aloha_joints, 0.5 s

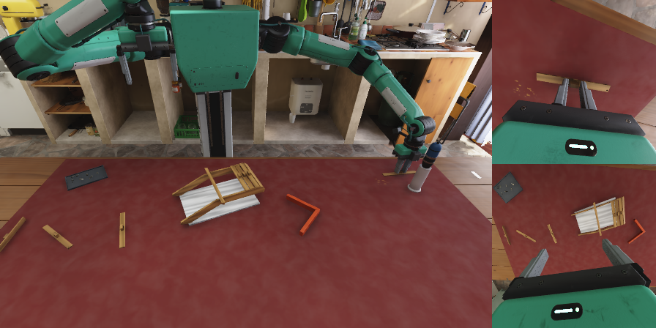R joints 93 50 -61 121 -71 116 -105, 443 -231 464, 0 0 -100, 0 100 0, 110. L joints 49 71 -73 62 -91 65 164, 514 703 21, 0 0 -100, 10 99 0, 23. Torso joints 685. Base. Camera 1194 -165 700, -77 21 -60, 25 97 1
[0.856, 1.242, -1.278, 1.089, -1.583, 1.127, 2.857, 0.21, 1.619, 0.881, -1.059, 2.111, -1.239, 2.017, -1.828, 1.00, 0.685, 0.000, 0.000, 0.000]

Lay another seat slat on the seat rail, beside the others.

[0.850, 1.237, -1.279, 1.085, -1.587, 1.116, 2.859, 0.07, 1.619, 0.881, -1.059, 2.111, -1.239, 2.017, -1.828, 1.00, 0.685, 0.000, 0.000, 0.000]
